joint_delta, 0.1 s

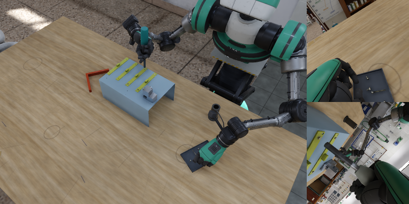R joints 24 35 30 116 106 -85 -133, 506 -290 258, 91 40 -10, -42 90 -15, 0, tips 15 50 120, 24 45 124, 5 37 118, -10 39 72, -22 38 70. L joints 61 33 -41 88 48 -68 27, 653 131 42, -4 -22 -97, -98 18 0, 2, tips 17 -34 106, 18 -60 108, 7 -43 74, -10 -40 66, -21 -39 59. Torso joints 157. Base. Camera 1146 260 1013, -50 -38 -78, -60 80 -1

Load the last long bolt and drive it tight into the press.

R501503499500500499505500t514524485i490476485m499495496r500501493l502502490 L501501502502502497499499t500500500i500500500m500500500r500500499l500500500 B500500500
